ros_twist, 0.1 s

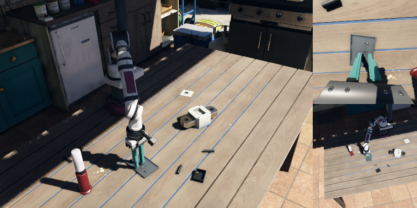R 356 -295 27, 0 0 -100, -15 -99 0, 19. Camera 943 -900 860, -52 65 -56, 80 60 -4

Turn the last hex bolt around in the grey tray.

twist: {linear: {x: 0.102, y: -0.018, z: -0.009}, angular: {x: 0.00, y: 0.00, z: 0.36}}
gripper: {position: 0.019}
